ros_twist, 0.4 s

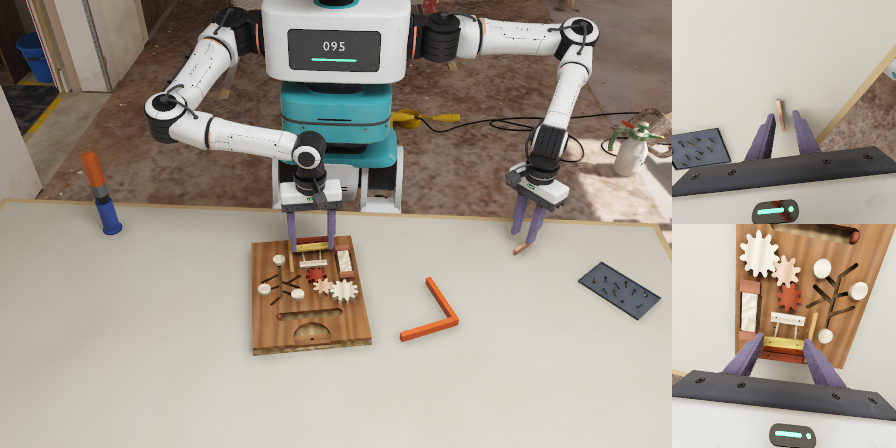R 387 -36 56, 0 0 -100, 18 -98 0, 73. L 312 461 48, 0 0 -100, -75 -66 0, 32. Base. Camera 1364 76 975, -75 -4 -66, -6 100 0

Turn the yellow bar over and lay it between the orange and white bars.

right_twist: {linear: {x: 0.003, y: -0.003, z: -0.007}, angular: {x: 0.00, y: 0.00, z: 0.00}}
right_gripper: {position: 0.069}
left_twist: {linear: {x: 0.000, y: 0.000, z: 0.000}, angular: {x: 0.00, y: 0.00, z: 0.00}}
left_gripper: {position: 0.032}
cmd_vel: {linear: {x: 0.000, y: 0.000}, angular: {z: 0.000}}
